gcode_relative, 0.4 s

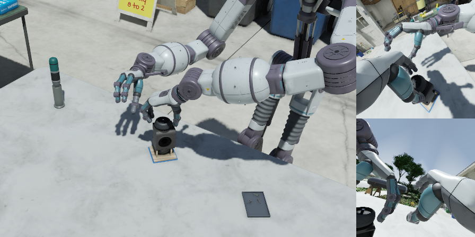R 758 -163 212, 61 58 -54, 59 13 80, 84, tips 21 6 153, 34 110 155, 9 110 154. L 672 -61 164, -12 -9 -99, -54 84 -1, 76, tips 21 -10 153, 33 -106 155, 9 -106 154. Base. Camera 1482 913 1112, -54 -59 -60, -76 64 5

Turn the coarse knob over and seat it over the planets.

T2 G91 G1 X0.1 Y0.8 Z-8.0 A4.6 B-6.1 C-0.2 S76.4
